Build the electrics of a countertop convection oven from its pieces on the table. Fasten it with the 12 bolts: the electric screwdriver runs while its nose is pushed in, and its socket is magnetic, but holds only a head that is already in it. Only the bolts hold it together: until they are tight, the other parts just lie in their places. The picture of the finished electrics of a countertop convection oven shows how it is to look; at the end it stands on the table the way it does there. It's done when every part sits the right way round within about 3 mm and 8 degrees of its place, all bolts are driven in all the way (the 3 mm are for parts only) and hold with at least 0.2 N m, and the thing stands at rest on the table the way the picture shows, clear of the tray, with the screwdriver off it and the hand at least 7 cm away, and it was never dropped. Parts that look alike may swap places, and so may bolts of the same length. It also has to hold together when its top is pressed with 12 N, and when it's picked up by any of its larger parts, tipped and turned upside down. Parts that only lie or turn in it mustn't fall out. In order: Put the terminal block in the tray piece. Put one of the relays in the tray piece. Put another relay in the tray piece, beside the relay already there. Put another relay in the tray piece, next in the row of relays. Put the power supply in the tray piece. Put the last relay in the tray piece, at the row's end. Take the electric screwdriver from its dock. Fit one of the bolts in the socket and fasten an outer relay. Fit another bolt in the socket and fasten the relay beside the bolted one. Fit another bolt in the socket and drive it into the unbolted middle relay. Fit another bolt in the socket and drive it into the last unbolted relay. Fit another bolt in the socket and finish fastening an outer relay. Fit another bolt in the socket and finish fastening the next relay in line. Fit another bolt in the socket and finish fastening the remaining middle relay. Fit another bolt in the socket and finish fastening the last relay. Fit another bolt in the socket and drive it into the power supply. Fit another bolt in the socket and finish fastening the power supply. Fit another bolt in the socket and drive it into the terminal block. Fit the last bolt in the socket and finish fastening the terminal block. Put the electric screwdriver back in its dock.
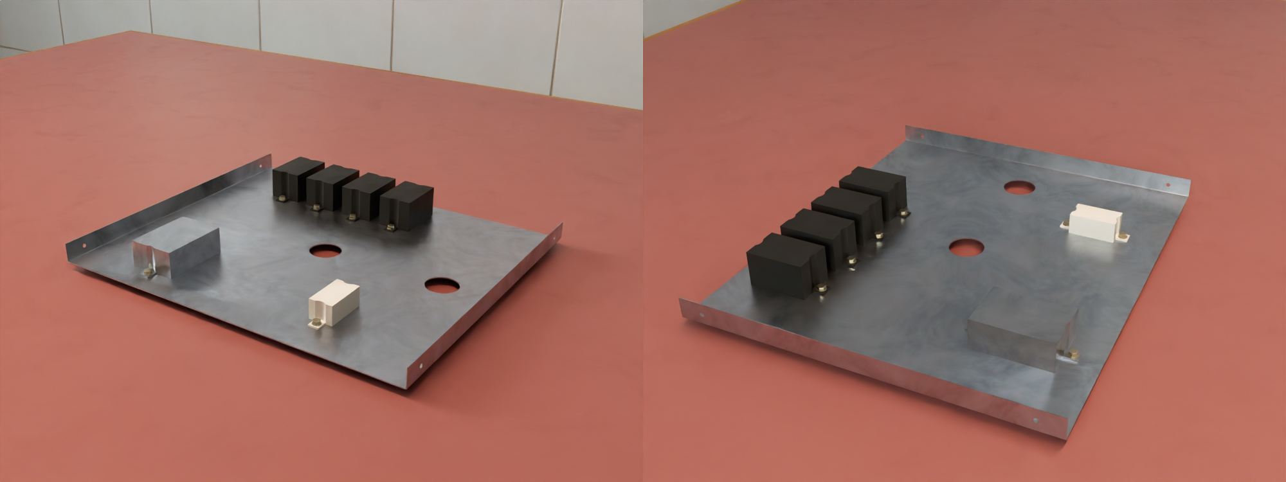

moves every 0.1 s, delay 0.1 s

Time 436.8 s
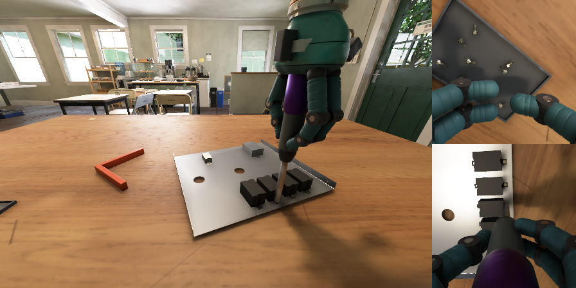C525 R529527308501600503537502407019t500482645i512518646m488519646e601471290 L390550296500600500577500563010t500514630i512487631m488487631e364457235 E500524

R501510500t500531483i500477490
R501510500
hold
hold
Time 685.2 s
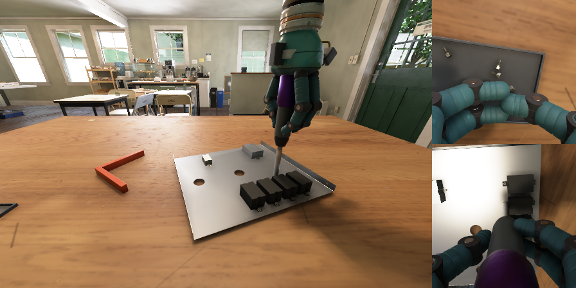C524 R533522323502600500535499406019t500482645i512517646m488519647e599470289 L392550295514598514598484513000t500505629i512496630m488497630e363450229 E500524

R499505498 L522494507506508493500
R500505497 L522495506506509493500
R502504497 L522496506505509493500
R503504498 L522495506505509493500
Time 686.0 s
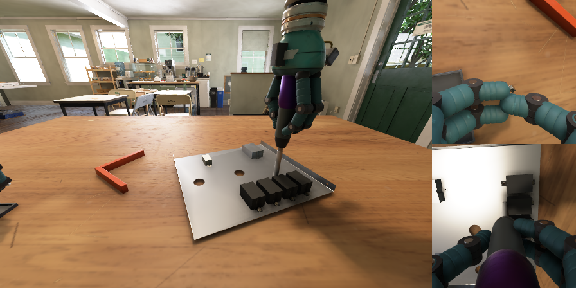C524 R534523322501600501536500407019t500482645i512517646m488519647e600470288 L411545301539589523592464484000t500505629i512496630m488497630e363451230 E500524

R500505501 L522495508504508492500
R500505500 L522495509504508492500e501507510
R500506499 L522495508504509492500
R500506499 L522495507503509491500
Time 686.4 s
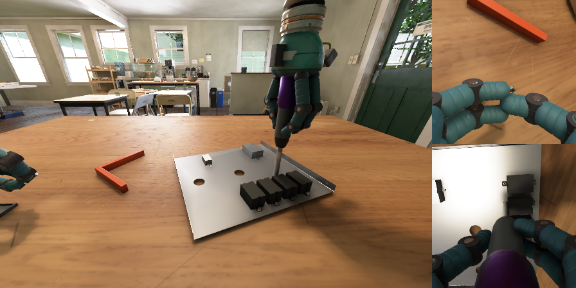C524 R534523323501600500535500406019t500482645i512517646m488519647e599470289 L421543304552582523584455470000t500505629i512496630m488497630e363455234 E500524

R500507499 L522497506503509491500
R501508499 L522499507503509491500
R501509499 L524499508502509491500
R501510500 L525498508502509491500
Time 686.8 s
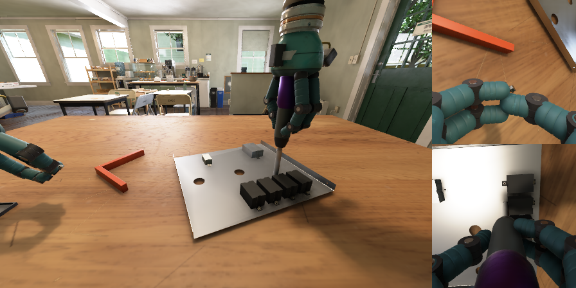C524 R534523323501600500535500406019t500482645i512517646m488519646e599470289 L431540307565574519573447456000t500505629i512496630m488497630e364460238 E500524

L523498507502508491500
R501510499t500531483i500477490m500473488 L522498506502507491500
L522498507501506491500
L522498507501504491500
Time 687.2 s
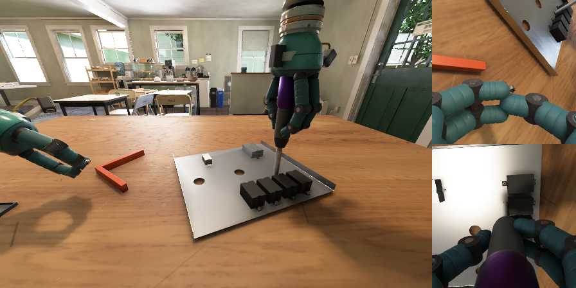C524 R533523323501600500535500406019t500482645i512517645m488519646e599470289 L441539309576563512559439446000t500505629i512496630m488497630e365468244 E500524

L522499507501503491500
L522500507501502491500
L522500508501501491500
L522500507501500491500
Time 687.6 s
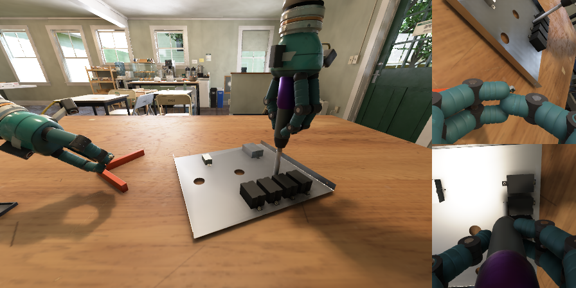C524 R533523323501600500535500407019t500482645i512517645m488519646e599470289 L451538312585552508547433443000t500505629i512496630m488497630e367477249 E500524

L521500507501500491500
L521501506501500491500e508517508
L519501506501500492500
L516500505501499494500
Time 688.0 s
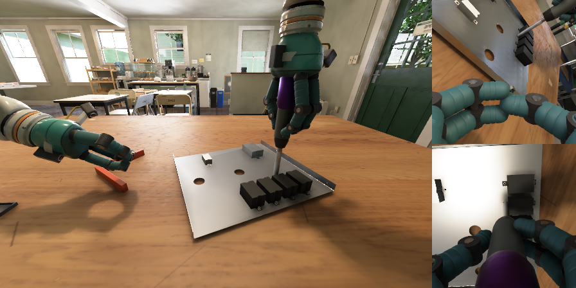C524 R533523323501600501536500407019t500482645i512517645m488519646e599470289 L461538315591540508537428441000t500505629i512496630m488497630e370485252 E500524

L511501503500499496500
L506500503500500498500
L503500502
hold
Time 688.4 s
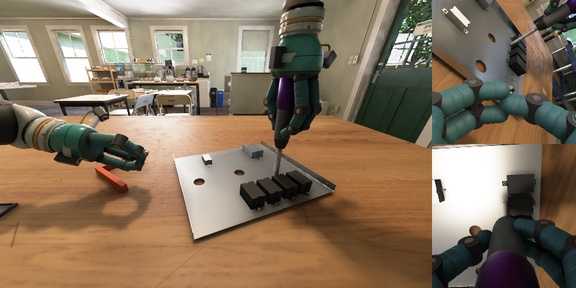C524 R533523323501600501535500406019t500482645i512517645m488519646e599471289 L466538316594534509533426441000t500505629i512496630m488497630e372490254 E500524

hold
hold
hold
hold
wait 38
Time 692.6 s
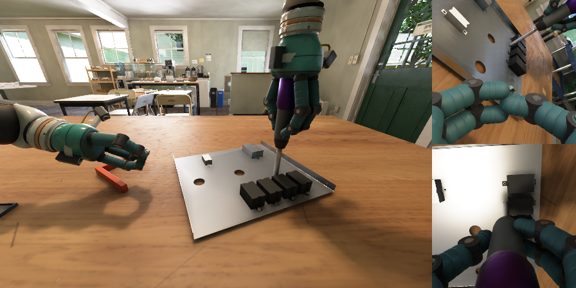C524 R533523323501600500535500406019t500482645i512517645m488519646e599471289 L466538316594534509533426441000t500505629i512496630m488497630e372490254 E500524

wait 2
R501508499
R501506499
R501503499
R501499500
R500495500
R500490500
R500480500
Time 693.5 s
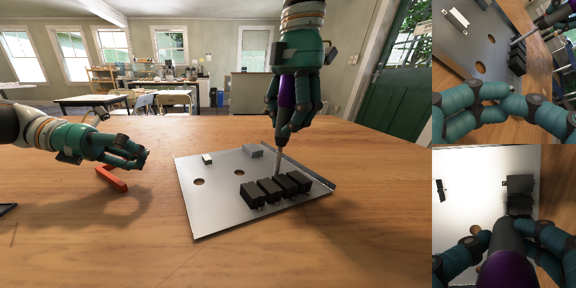C524 R534522322502600500535499406019t500482645i512517646m488519647e599470289 L466538316594534509533426441000t500505629i512496630m488497630e372490254 E500524

R498472499500498501500
R490473498500493503500
R480475497500487504500
R469477496501480506500
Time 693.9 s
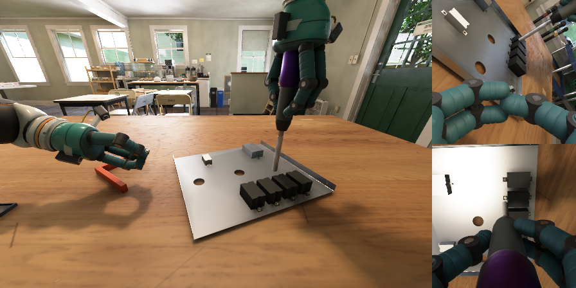C524 R532512322499600500540501408019t500482645i512517646m488519647e598465289 L466538316594534509533426441000t500505629i512496630m488497630e372490254 E500524

R461478496501474508500
R457479496501472510500
R455479496503472510500
R456478496504472510500
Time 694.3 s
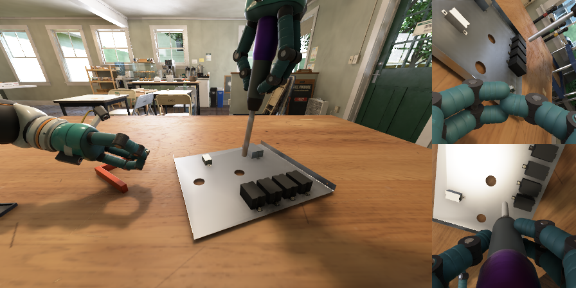C524 R516503320488599499569508428019t500482645i512517646m488519647e590463293 L466538316594534509533426441000t500505629i512496630m488497630e372490254 E500524

R458478496505473509500
R458478496506473509500
R457480497506474510500
R460488498505478509500
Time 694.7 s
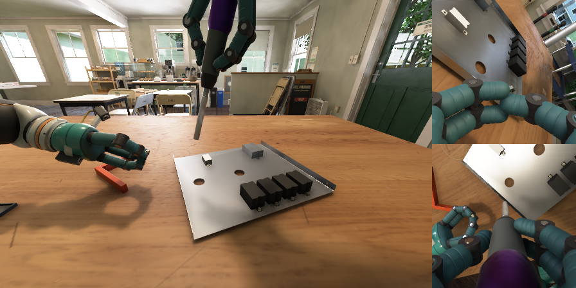C524 R496493319475597498590523463019t500482645i512517646m488519647e578462297 L466538316594534509533426441000t500505629i512496630m488497630e372490254 E500524

R466497499505482507500
R477507500503489504500
R487513500501495502500
R494514500
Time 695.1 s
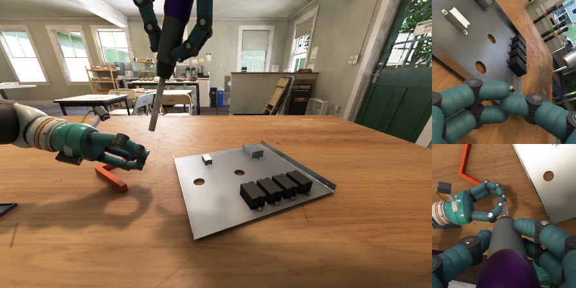C524 R481491318466594496594534490019t500482645i512517646m488519647e568463298 L466538316594534509533426441000t500505629i512496630m488497630e372490254 E500524

R498510500
R499504500
hold
hold
